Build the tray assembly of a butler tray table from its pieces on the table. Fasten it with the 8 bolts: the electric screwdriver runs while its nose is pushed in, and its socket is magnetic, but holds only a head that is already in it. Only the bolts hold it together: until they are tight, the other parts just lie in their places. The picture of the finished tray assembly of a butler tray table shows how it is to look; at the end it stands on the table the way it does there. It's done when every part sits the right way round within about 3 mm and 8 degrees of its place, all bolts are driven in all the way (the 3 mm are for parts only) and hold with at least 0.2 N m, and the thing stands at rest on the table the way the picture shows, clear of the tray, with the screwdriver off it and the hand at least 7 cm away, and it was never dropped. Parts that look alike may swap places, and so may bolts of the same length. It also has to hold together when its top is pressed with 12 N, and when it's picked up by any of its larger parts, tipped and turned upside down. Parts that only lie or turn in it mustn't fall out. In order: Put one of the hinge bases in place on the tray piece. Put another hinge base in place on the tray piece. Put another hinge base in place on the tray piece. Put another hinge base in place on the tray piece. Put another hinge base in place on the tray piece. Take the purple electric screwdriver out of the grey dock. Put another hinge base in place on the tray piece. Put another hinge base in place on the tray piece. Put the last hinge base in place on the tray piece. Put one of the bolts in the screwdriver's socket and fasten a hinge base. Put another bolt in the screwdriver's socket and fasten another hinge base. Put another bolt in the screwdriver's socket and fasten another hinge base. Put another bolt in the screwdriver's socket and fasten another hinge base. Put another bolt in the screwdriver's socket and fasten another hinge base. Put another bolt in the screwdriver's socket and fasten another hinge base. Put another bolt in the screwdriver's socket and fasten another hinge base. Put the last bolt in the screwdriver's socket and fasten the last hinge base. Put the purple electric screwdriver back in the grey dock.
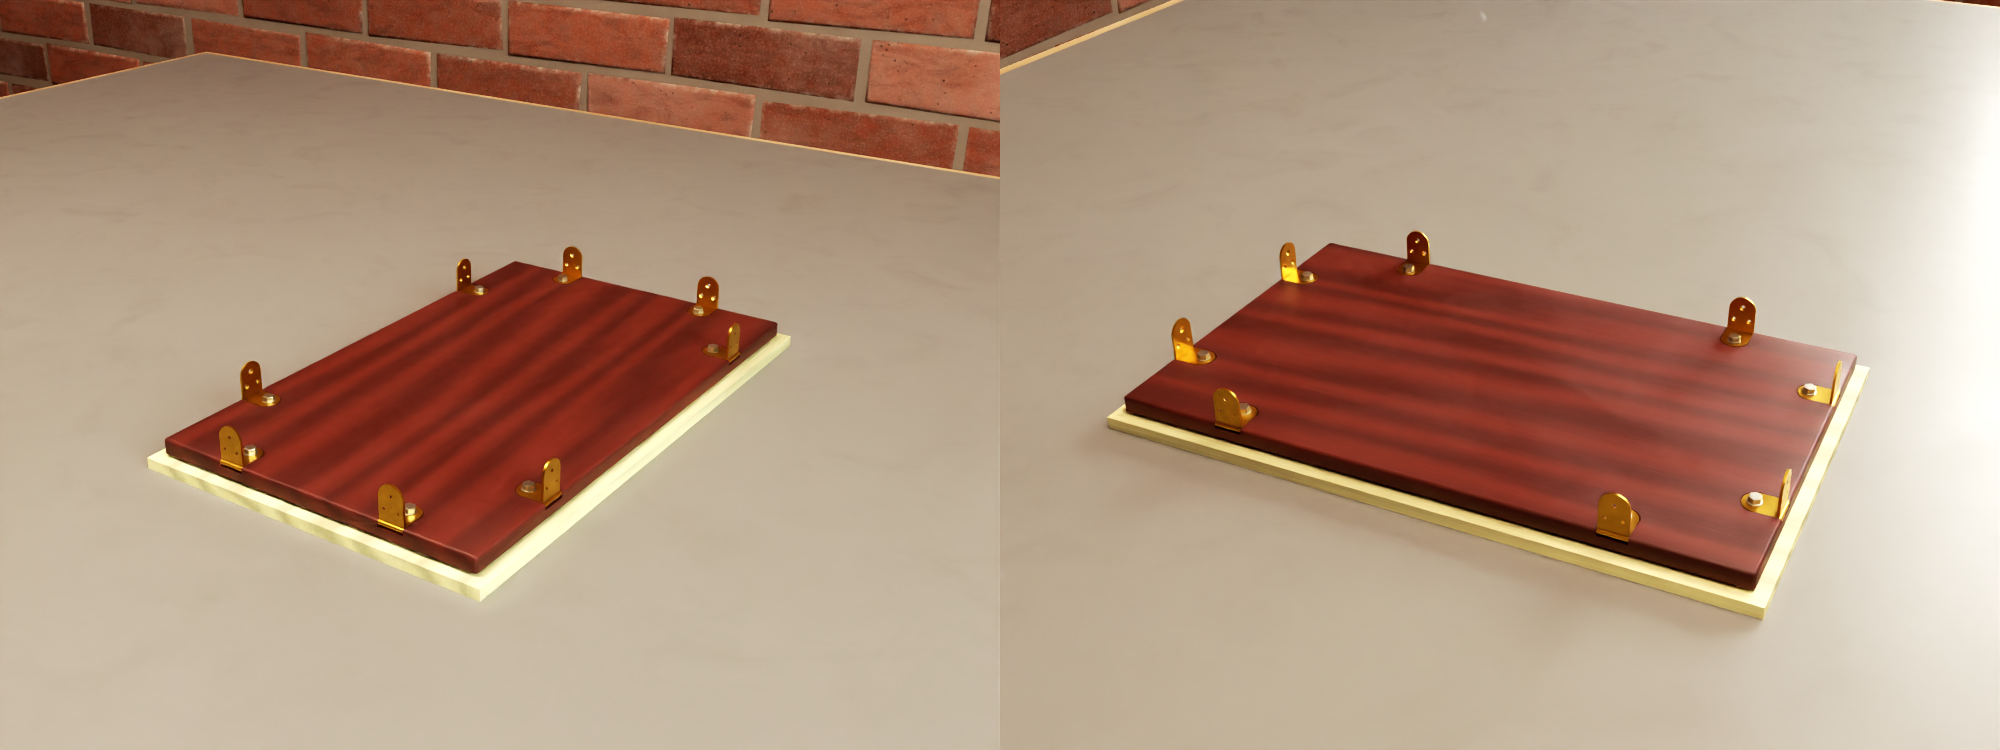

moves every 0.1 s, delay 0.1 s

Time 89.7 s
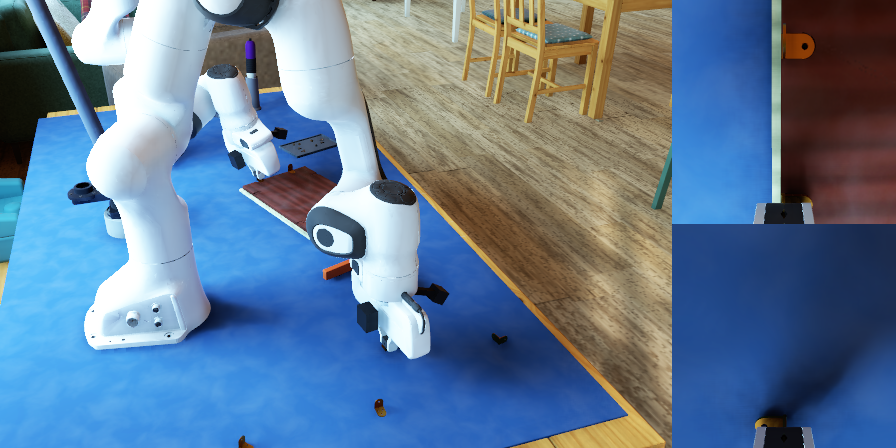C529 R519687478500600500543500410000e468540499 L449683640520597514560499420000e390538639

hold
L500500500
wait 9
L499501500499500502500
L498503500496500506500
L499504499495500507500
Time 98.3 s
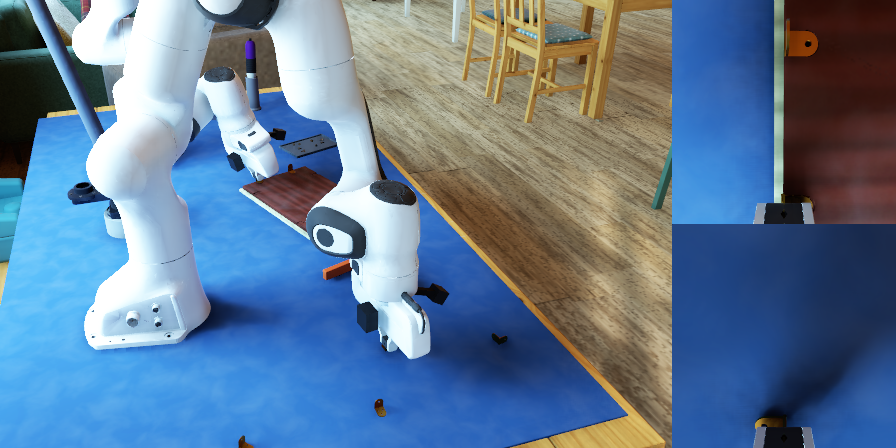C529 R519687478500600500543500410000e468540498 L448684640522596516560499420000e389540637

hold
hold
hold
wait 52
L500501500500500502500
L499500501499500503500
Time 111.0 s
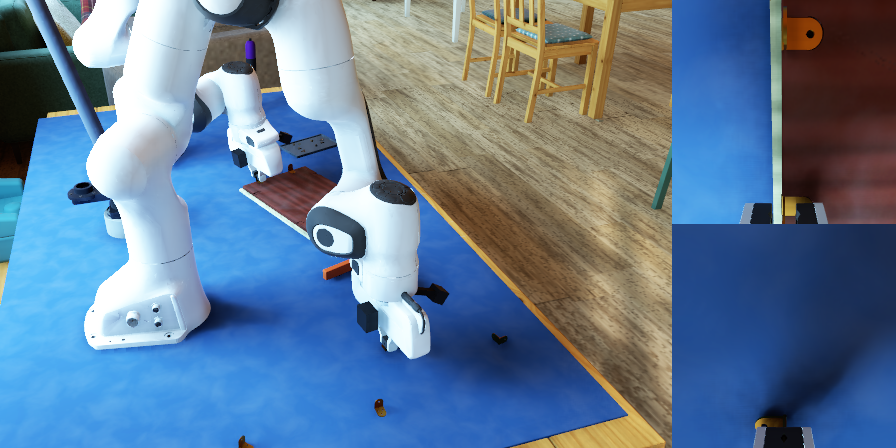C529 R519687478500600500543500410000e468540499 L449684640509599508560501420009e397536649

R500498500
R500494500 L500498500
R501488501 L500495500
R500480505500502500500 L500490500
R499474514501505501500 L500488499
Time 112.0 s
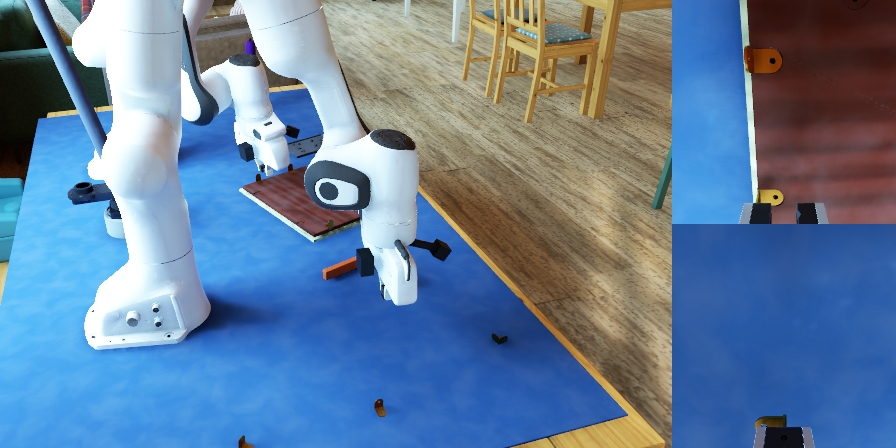C529 R519673498498600502520502402000e453531507 L455679638510599507558500418021e395534652

R500497554501517502500 L550491503493512499500
R496498554501517502500 L550490515492513499500
R492498553502516502500 L545490526492514498500
R489498551502516502500 L537491536492514497500
R487498551502516502500 L529492543492513497500
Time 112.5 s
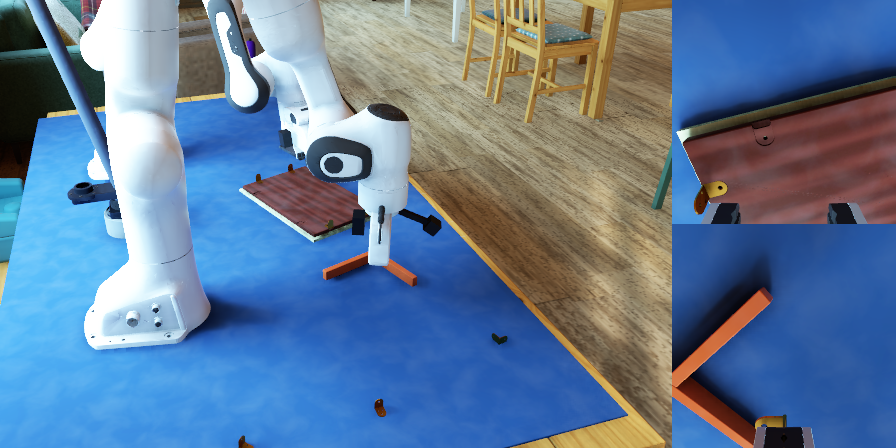C529 R517671526496600505487504401000e450530514 L480674644511599493537489408050e406536662

R483498550502517502500 L525492548492513497500
R479497548501517502500 L523492550492513497500
R473496546501516503500 L520493552493513496500
R469497544501516503500 L517493552493513496500
R465498541501516503500 L516493553493513496500
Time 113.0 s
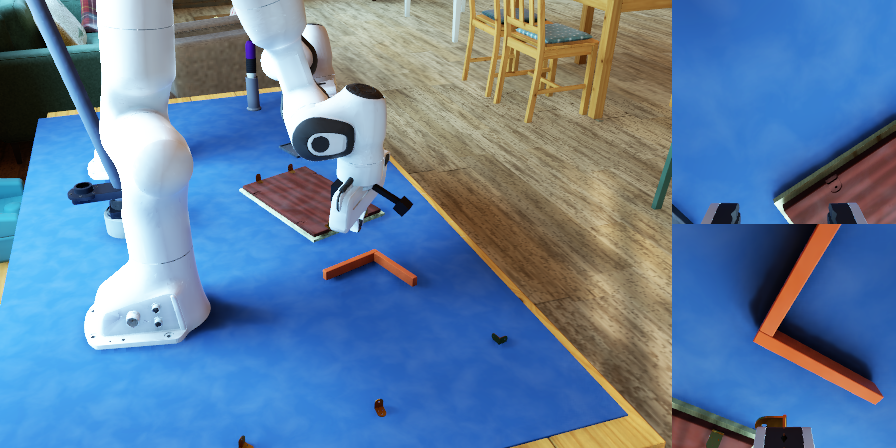C529 R507670550495600507459504409000e445529520 L492671667513597477514476404050e411537681

R462499538501517503500 L515493554493513495500
R460500536501517503500 L511493554493513494500
R461502536501516503500 L508494553493512494500
R464506536501515503500 L507494552493512494500
R468511534501514503500 L506494553493512493500
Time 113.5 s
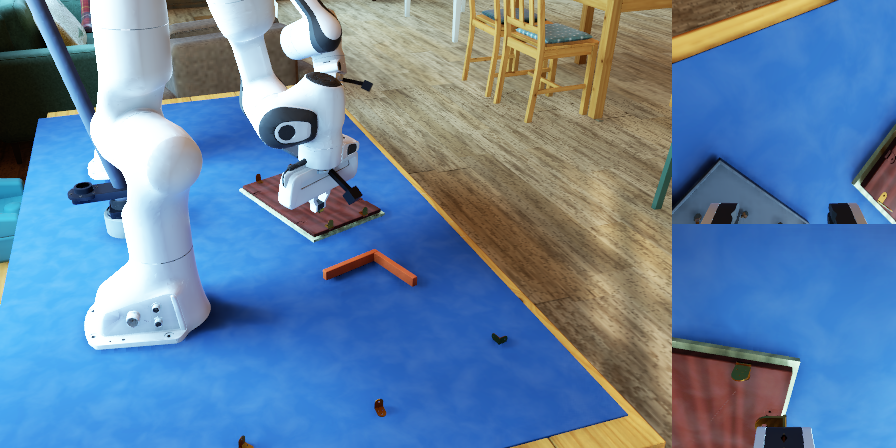C529 R485670573493599511430502429000e438528525 L499667698514591460484462409050e411539696

R476518526501510502500 L504494554493512493500
R483522518501506502500 L502494554493511493500
R491522509500503501500 L499494556493511492500
R498517504 L497494557493511491500
R500511500 L494495556493511491500
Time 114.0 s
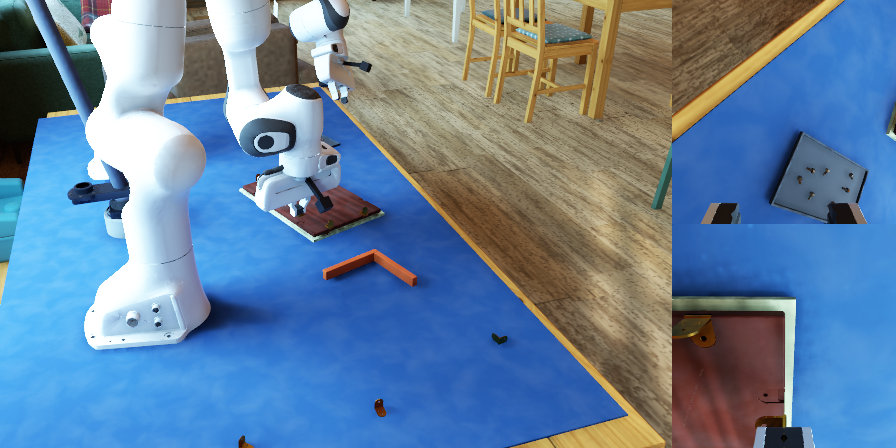C529 R475680583491599512420500440000e443533536 L501663728515582445459455421050e411545711

R501504500 L491496553494510491500
L488497553494510491500
L485498552493510490500
L480500550493509490500
L476500548493509490500
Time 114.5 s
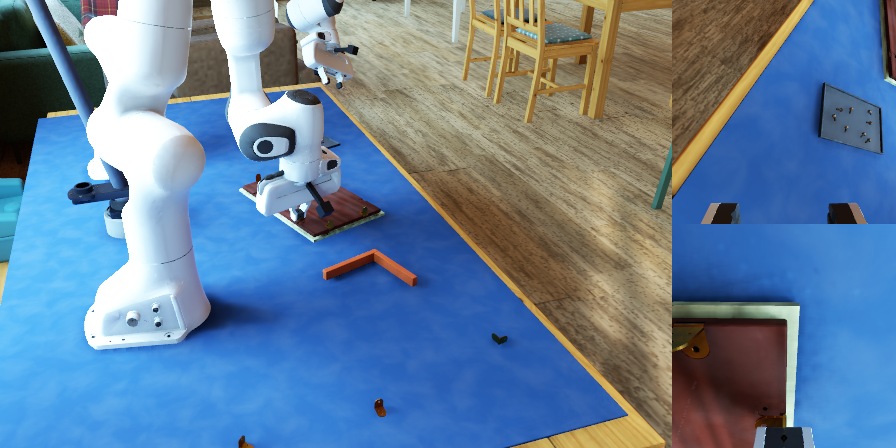C529 R476682583492599512420501440000e446535538 L495662757516572433436456437050e410555727

L473499545493509489500
L469498545493509489500
L467499543493508489500
L465500541493508489500
L463498539493508488500
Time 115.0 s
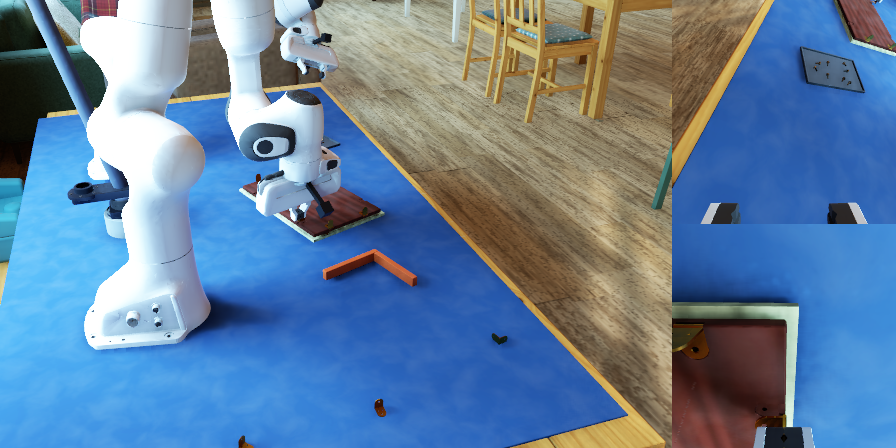C529 R476682583492599512420501440000e446535538 L479661781517559421418464455050e403568742

L461495538493507488500
L457494534493507488500
L454494530493507487500
L453491524493507487500
L451488518493506488500
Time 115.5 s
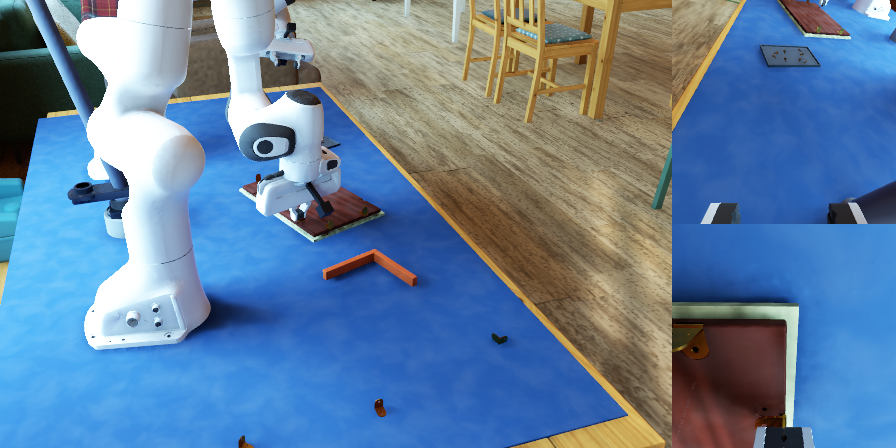C529 R476682583492599512420501440000e446535538 L456658800518545413406481471050e394584753

L453486513493505488500
L456487510494505488500
L462489503495504491500
L469492497496503494500
L481496491
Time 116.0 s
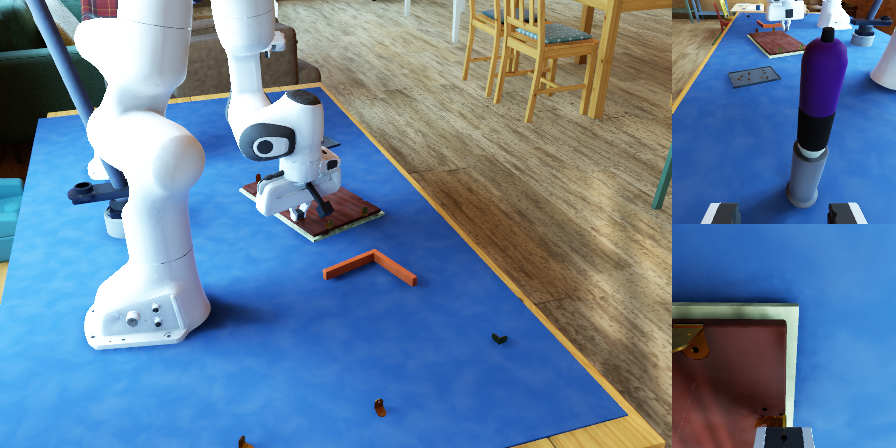C529 R476682583492599512420501440000e446535538 L434652805518534408402497480050e383590758

L493501488499501499500
L499501491
L499501496
hold
hold
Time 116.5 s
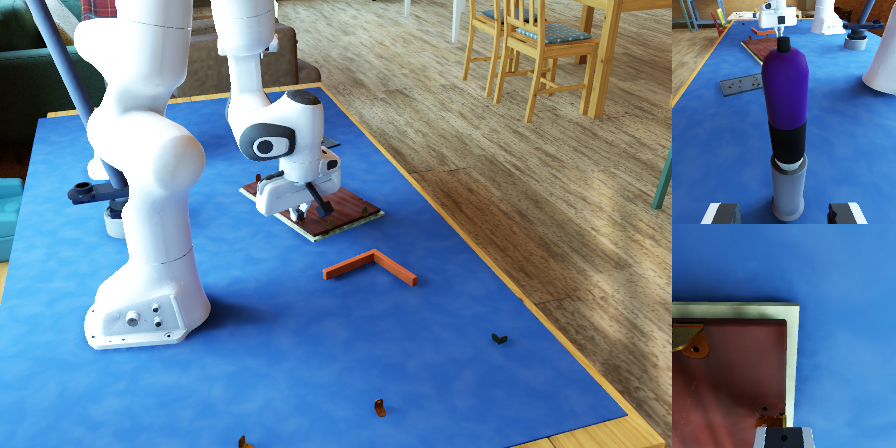C529 R476682583492599512420501440000e446535538 L429651801517531406402500482050e380583757

hold
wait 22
R500501500
R500502500
R500503499499500499500
R500503499
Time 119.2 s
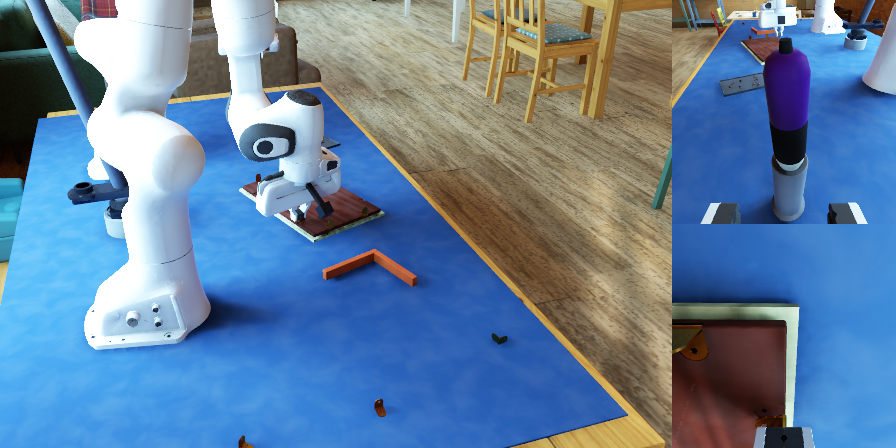C529 R476682583491599512420501440000e446535538 L429651801517531407402500482050e380583757

R500503499499500500500
R501502499
R501501499499500499500
hold
R500501500498500498500
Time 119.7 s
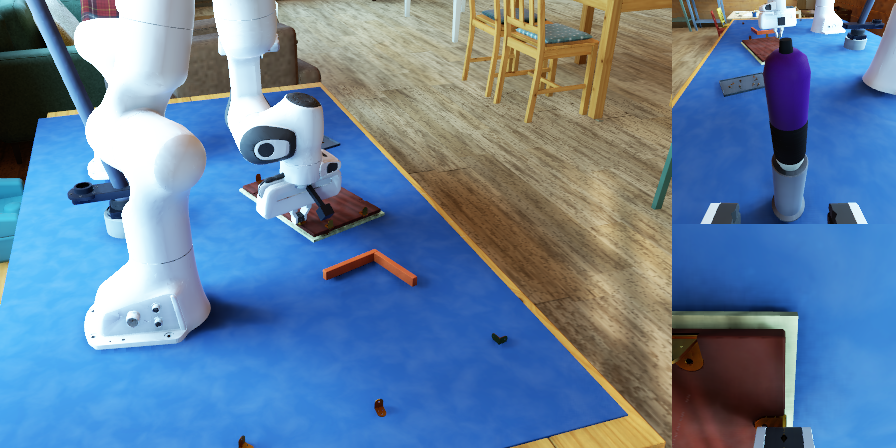C529 R476684583493599510420500440000e447536540 L429651801517531407402500482050e380583757

R500501500496500497500
R500501500495500496500
R500500500496500497500
R500500500497500498500
hold
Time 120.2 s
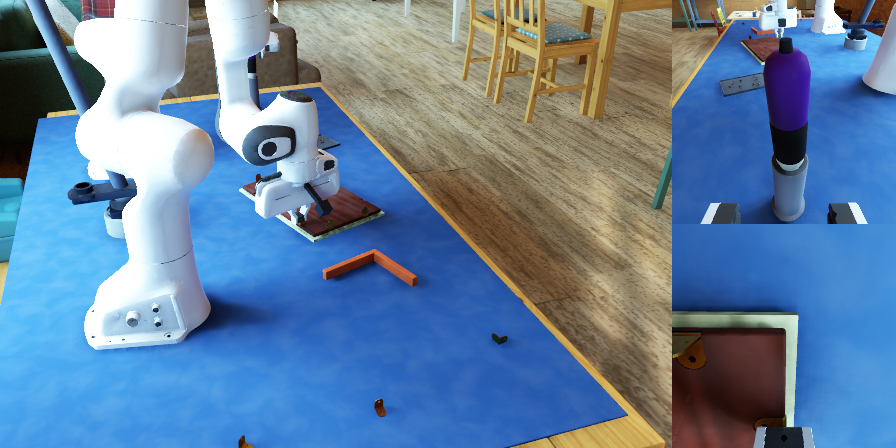C529 R476684583497600504420500440000e442536543 L429651801517531407402500482050e380583757

hold
hold
hold
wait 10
R500500500501501500500
hold
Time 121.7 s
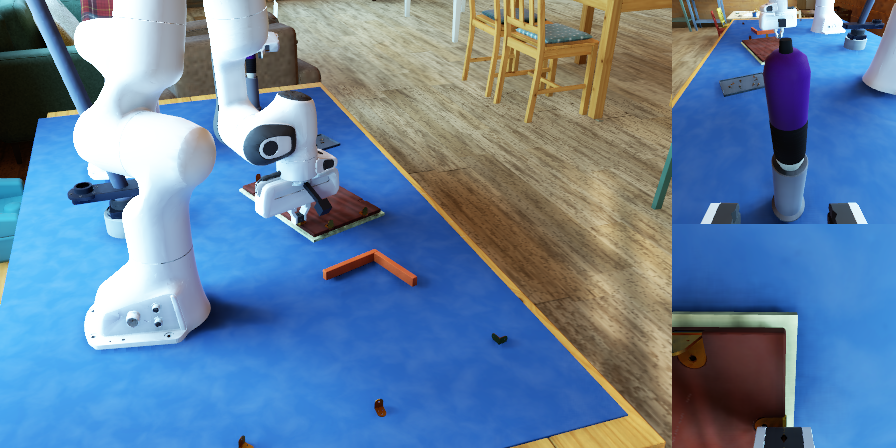C529 R476684583498600503420500440000e441536544 L429651801517531407402500482050e380583757

R500500501
R501500501
hold
hold
hold
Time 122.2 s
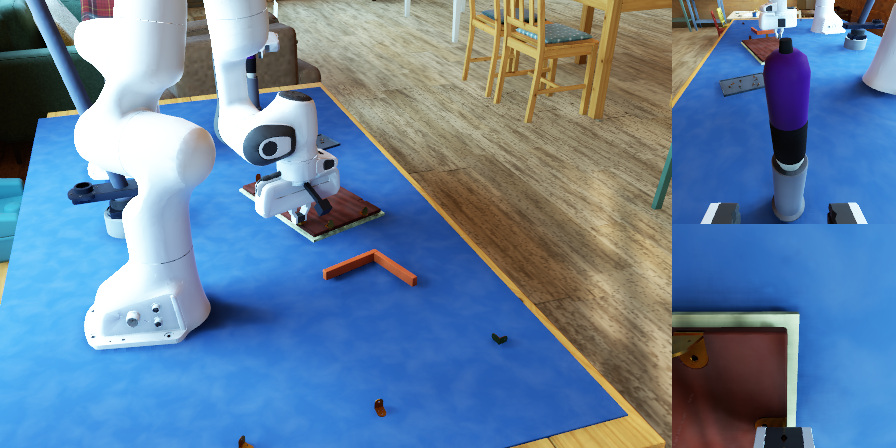C529 R476684583498600503420501440000e442536544 L429651801517531407402500482050e380583757

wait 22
R500500500500500500514
R500500500500500500509
hold
hold
hold
R500496500 L500499498499500500500
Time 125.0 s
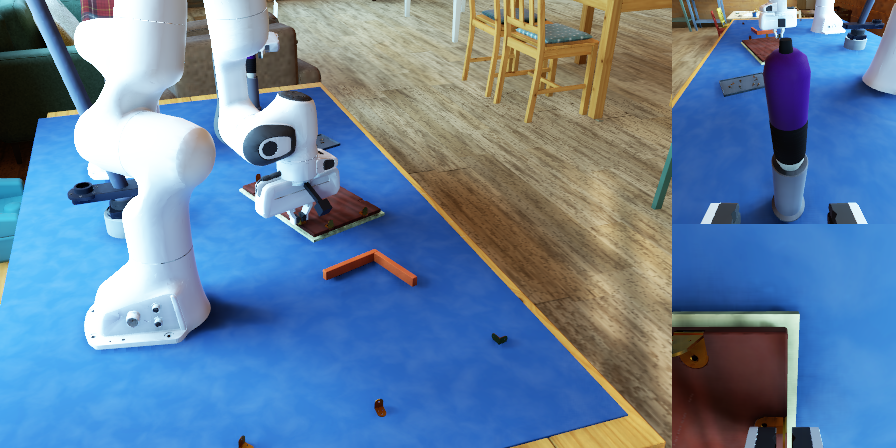C529 R476684583498600503420501440009e442536544 L429651801517531407402500482050e380583757

R500490499500500501509 L499499495499500501500
R503480496500499500500 L499499492498501502500
R508474491500497500500 L500500490498502502500
R519475480500493500500 L501501490498502502500
R529481469500490500500 L501500491
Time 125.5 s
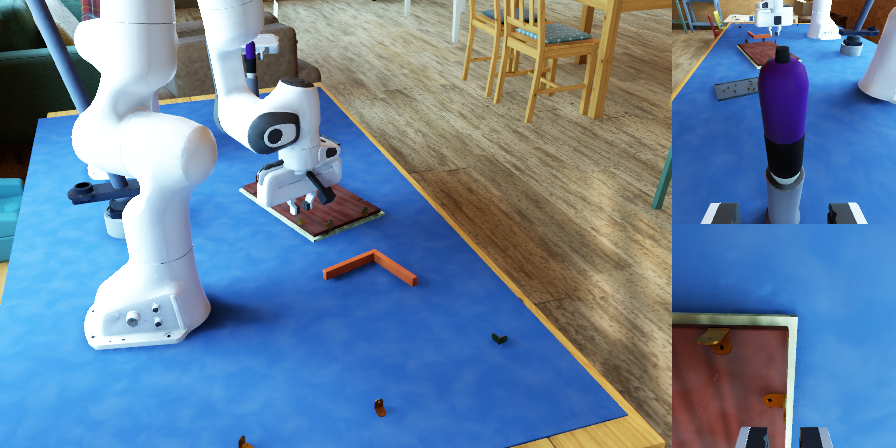C529 R479675580498600504422501438018e437532536 L429651798515529405401497484050e380581756

R534489462500489500500 L501500494
R535495459500488499500 L500500497
R536500457499488499500
R537501456499489499500
R536501455499489499500
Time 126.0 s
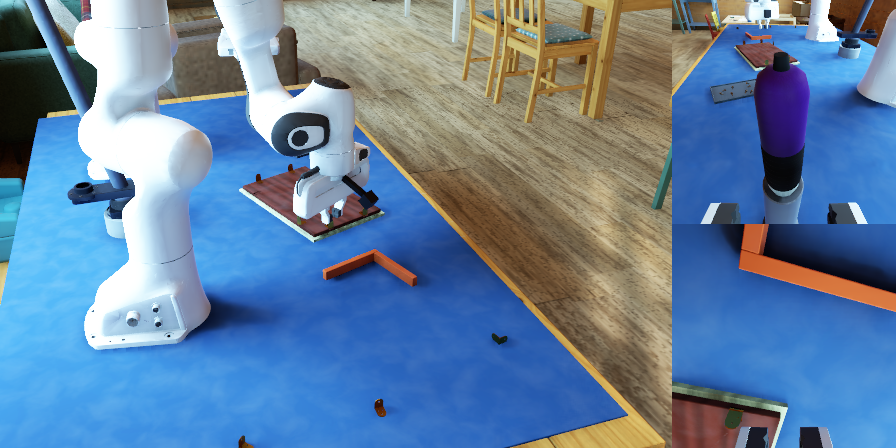C529 R497671559498600503438501422018e440529524 L429651795514528405401496484050e380579755

R534500455500489499500
R532500455499489499500 L500500500
R531500455499489499500
R528501453499489499500
R525501451499489499500
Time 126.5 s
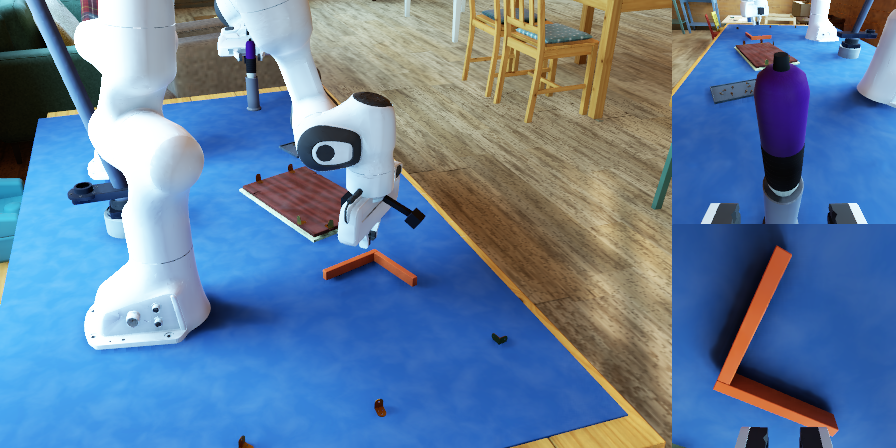C529 R514671534498600503457502410018e446530520 L429651795514528405401496484050e380579755

R521501450499489499500
R518501450500489499500
R514502448500489499500
R511502445499489499500
R504502444499489500500
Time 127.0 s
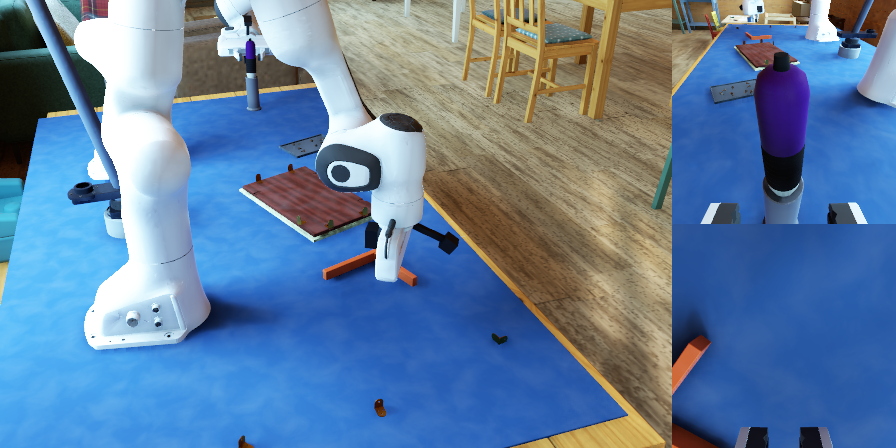C529 R523671509499600502476502403018e453531515 L429651795514528405401496484050e380579755

R500500445499489500500
R496500445499489499500
R493501444499489499500
R491501444499489499500
R491501445499489500500
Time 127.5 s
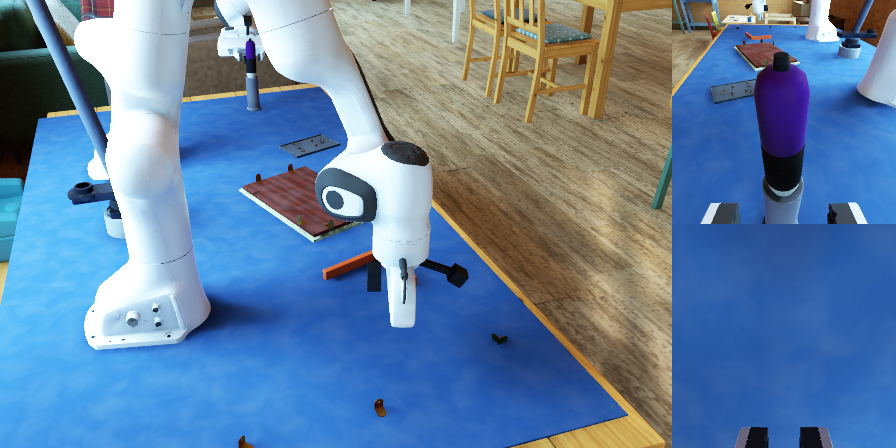C529 R522672476499600501500501400018e456533506 L429651795514528405401496484050e380579755

R491502447499489500500
R491503448500488500500
R491504450500489499500e510507485
R491505452499490499500
R492510460499492500500
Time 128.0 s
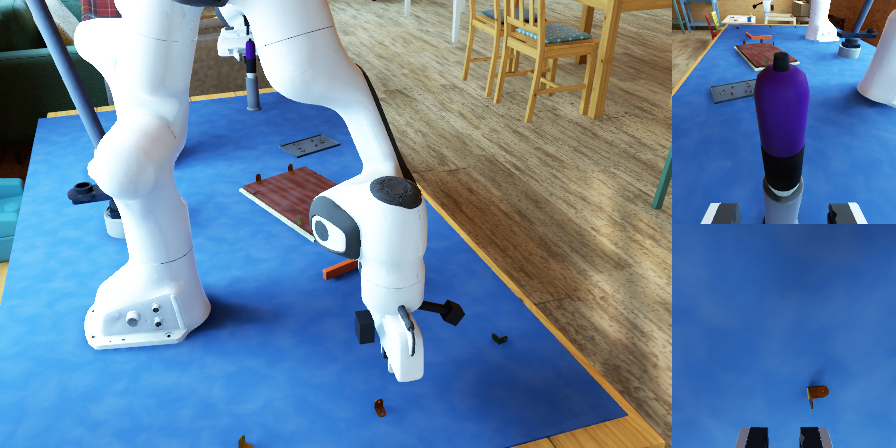C529 R517673448500600501522501403018e460535497 L429651795514528405401496484050e380579755

R494515469499495500500
R496519483499497500500
R498518493
R501512500
R500506501
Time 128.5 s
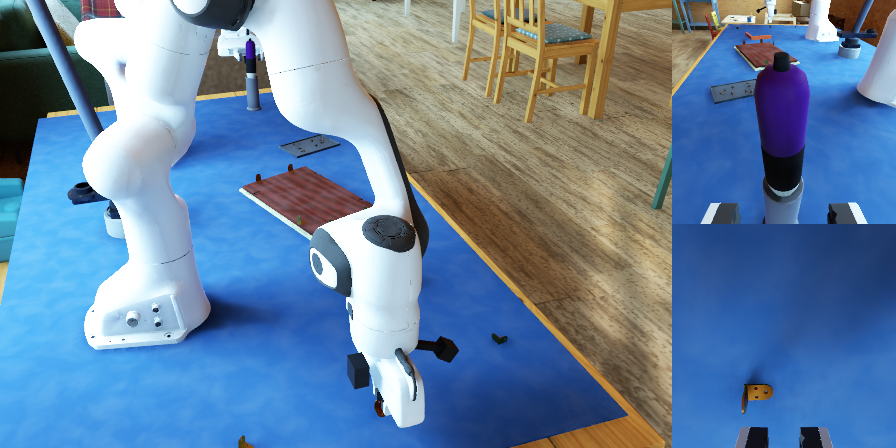C529 R514681437500600500530500405018e467541490 L429651795514528405401496484050e380579755

hold
hold
L500500500
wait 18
R501502500 L501501498
R501505501500499500500 L501503493
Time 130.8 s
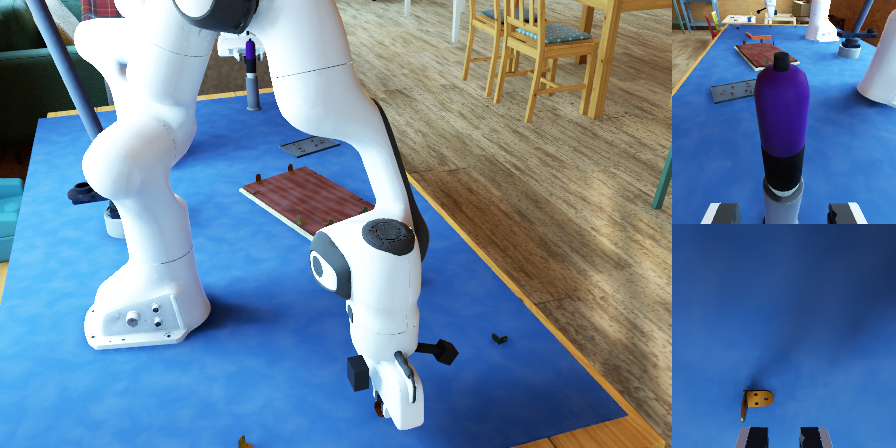C529 R514682437500600500530500404018e468542489 L429651795514528405401496484050e380579755

R500508501500498500500 L502504489
R500507501 L502504486
R500506501 L502504485
R500503503 L502505484
R499502504 L502506485
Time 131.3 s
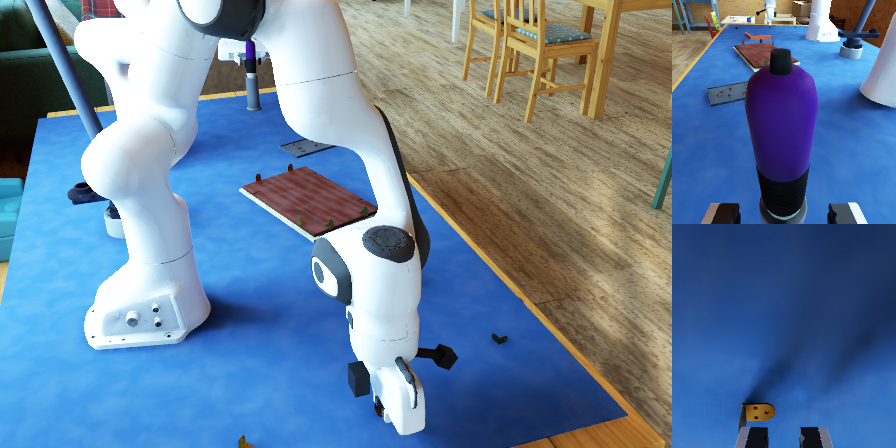C529 R514685438500600500531500405018e470544488 L430653790514528405401496484050e380574754

R499501504 L501505488
R498502505 L501502491
R498502505 L501501494
R499502505 L502500497
R499502504 L501500499
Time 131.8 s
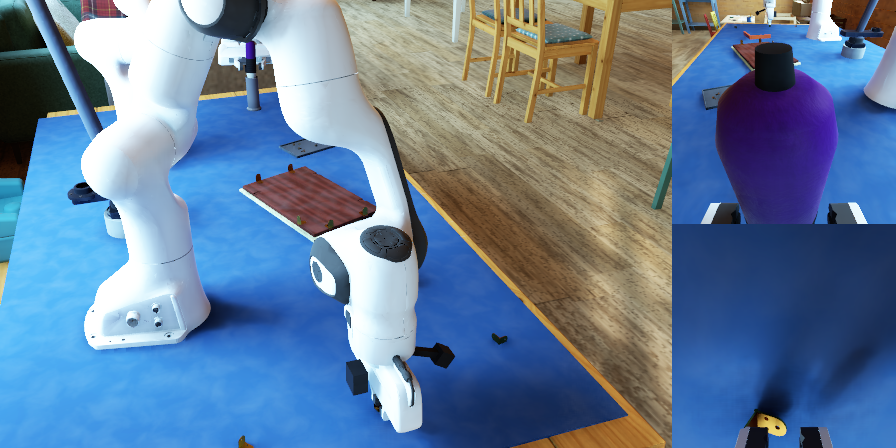C529 R514686440500600500531500405018e470544489 L431655783514528405401496484050e380570752

R499502505
R499501506 L500500500
R499501506
R498501505
R497501505
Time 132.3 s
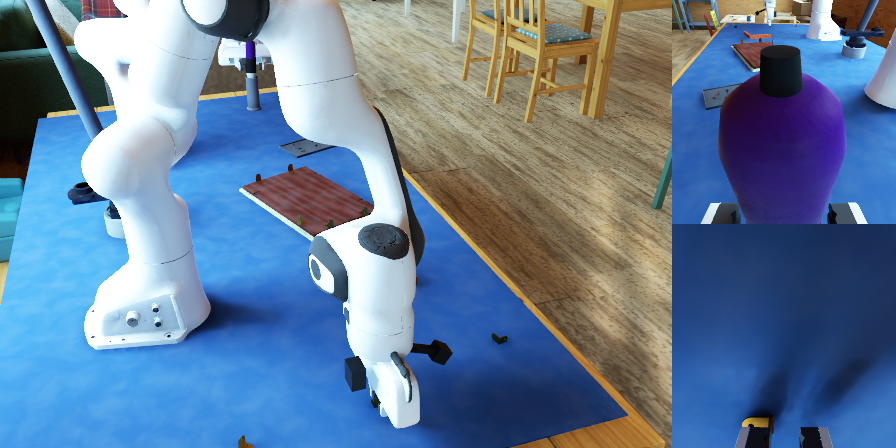C529 R513687443500600500531500405018e470544489 L431655783514528405401496484050e380570751

R498500504
R500500503
hold
hold
hold
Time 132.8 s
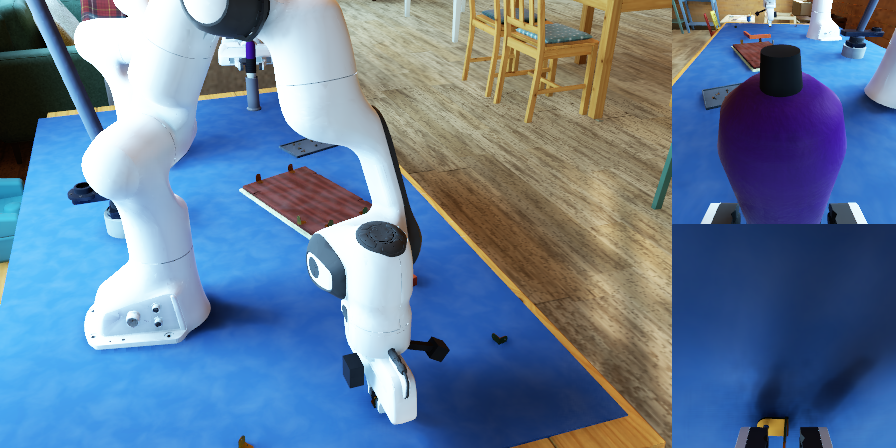C529 R513687445500600500531500405018e470543490 L431655783514528405401496484050e380570751

R500500500500500500482 L500500500500500500460
L500500500500500500460
L500500500500500500460
L500500500500500500460
L500500500500500500468
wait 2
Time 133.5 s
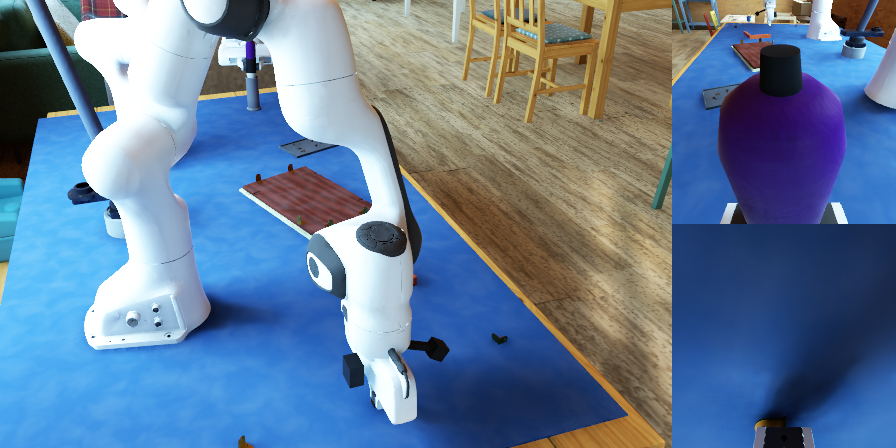C529 R513687445500600500531500405000e470543490 L431655783514528405401496484032e380570751

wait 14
R500499500
R500496500
R500490500
R500481504500498500500
R500472511500496500500
R504471524500492500500
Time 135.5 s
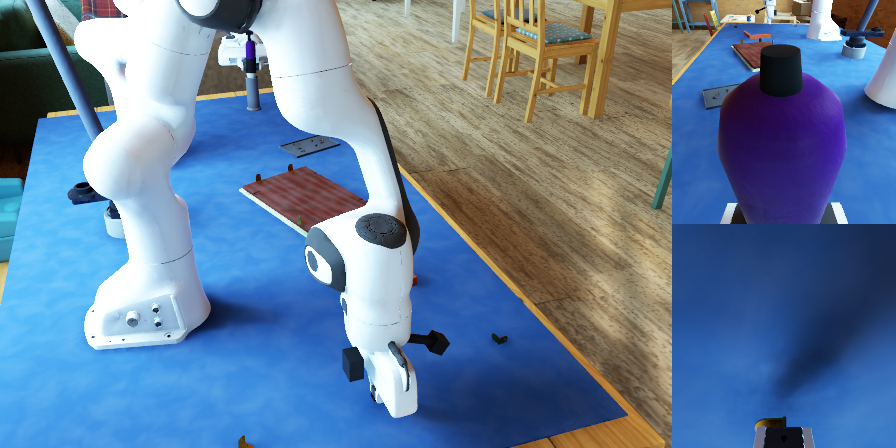C529 R513683445500600500532500405000e467541492 L431655783514528405401496484032e380570751

R508477538499487500500
R510487547499483500500
R511494550499482499500
R511498552499483499500
R510499553499483500500
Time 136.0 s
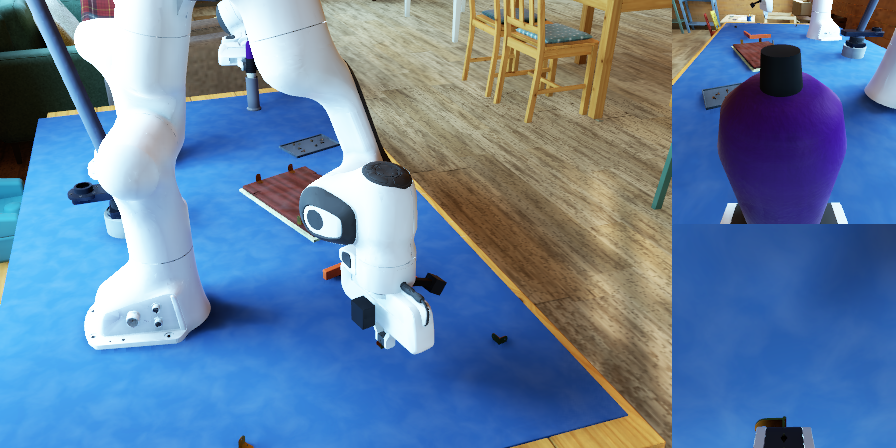C529 R517673465501600498554498416000e456533501 L431655783514528405401496484032e380570751

R510499553499483500500
R511499553499483500500
R511499553499483500500
R510500554499483500500
R508500555499483499500
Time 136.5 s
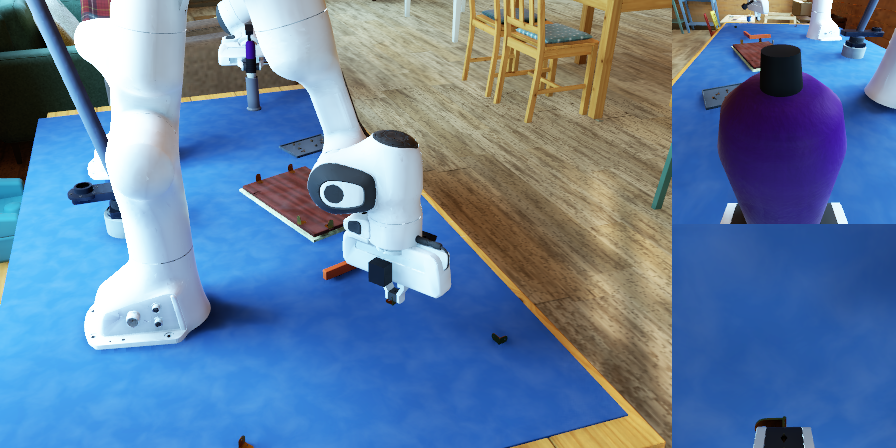C529 R523673494502600496578496437000e454532509 L431655783514528405401496484032e380570751

R505499556499482499500
R502499556499482500500
R501499555499483500500
R500499554498483500500
R500498554498483500500
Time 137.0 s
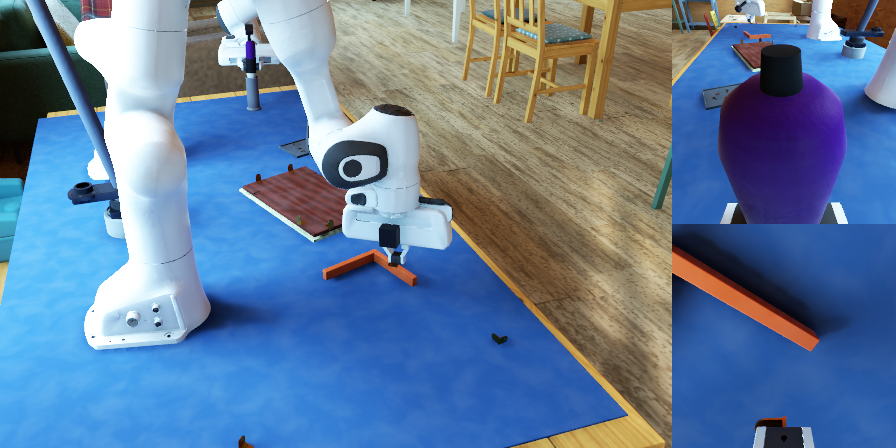C529 R525672521504600494593494463000e454533517 L431655783514528405401496484032e380570751

R497498555499483501500
R495498555499483501500
R494498554498483500500e498504519
R495499552498483500500
R493499552499483501500
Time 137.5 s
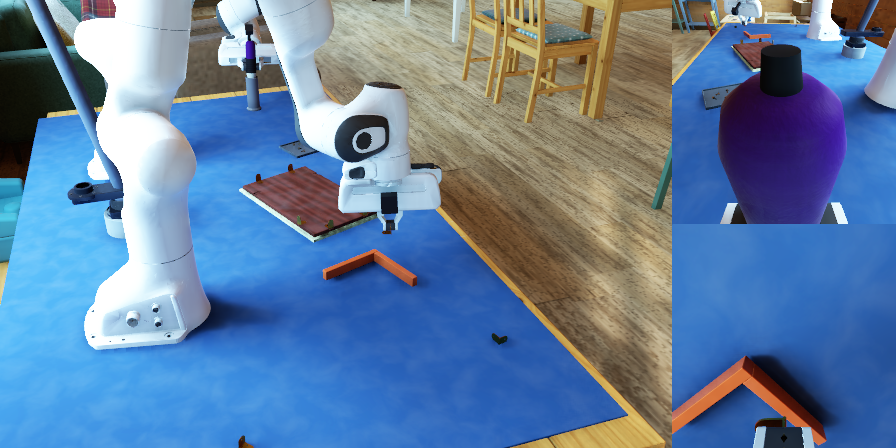C529 R524671553506599492600494498000e454534526 L431655783514528405401496484032e380570751

R492499553499483501500
R490498553498483500500
R488498552498483500500
R488498552498483501500
R489500552498483501500
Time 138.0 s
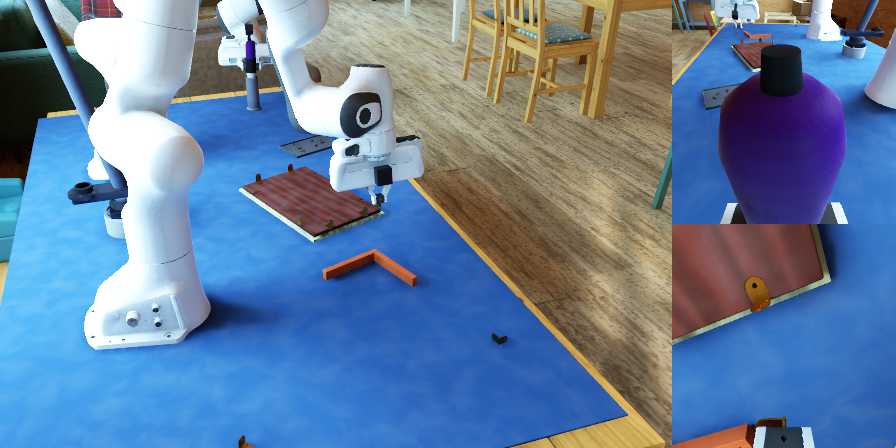C529 R520671582507599490595496530000e454537535 L431655783514528405401496484032e380570751

R490504551498484501500
R489510546498485501500
R491516537499487500500
R495521527499491500500e505517522
R498521515500496500500
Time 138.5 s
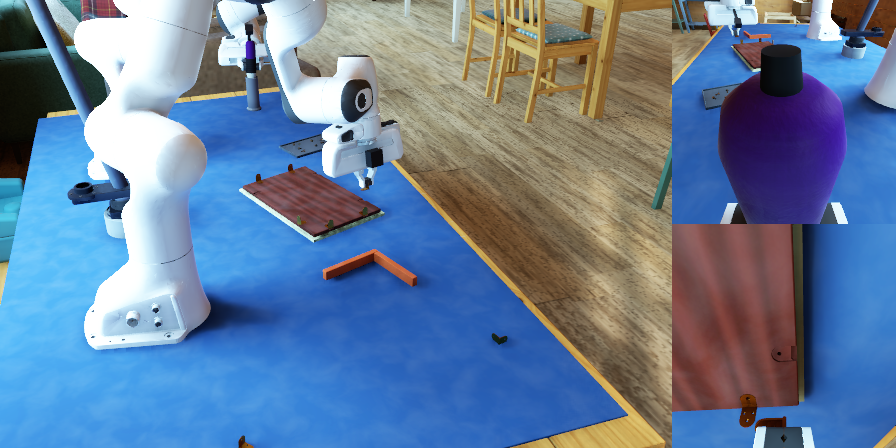C529 R515673605508599488584500554000e457544546 L431655783514528405401496484032e380570751

R499518507
R500512502
R500506501
hold
hold
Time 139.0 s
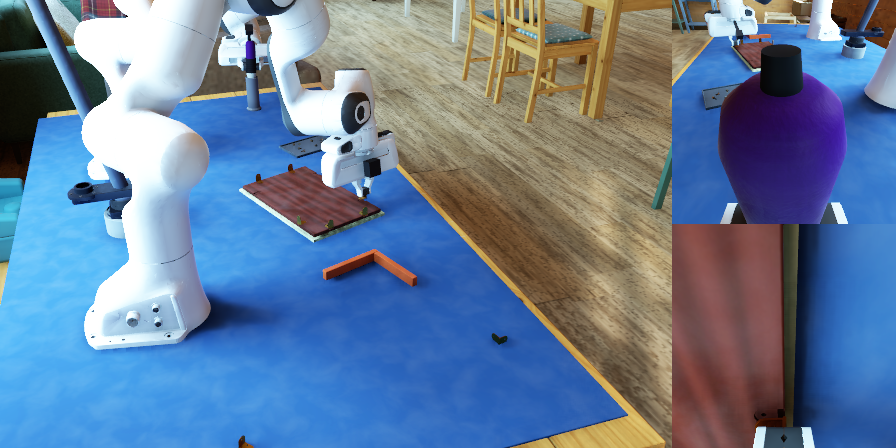C529 R513682611509599488581500559000e459550552 L431655783514528405401496484032e380570752

hold
R500500500
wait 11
R500501500501499500500
R500503500
R500503500501500500500
R499503501
